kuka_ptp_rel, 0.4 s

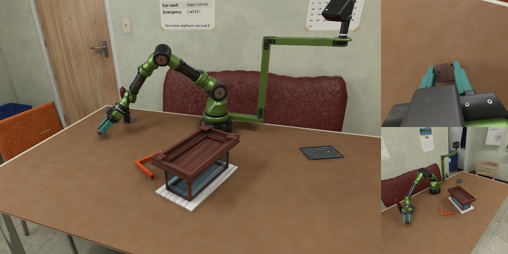R joints 51 48 -32 102 99 54 -133, 239 -525 46, 60 -48 -64, -68 -73 -8, 38. Camera 1206 332 625, -84 -33 -43, -35 94 -3

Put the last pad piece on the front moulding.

PTP_REL {A1 0.99, A2 -2.04, A3 0.44, A4 -0.84, A5 -15.50, A6 3.15, A7 20.09}
GRIP(28.1)
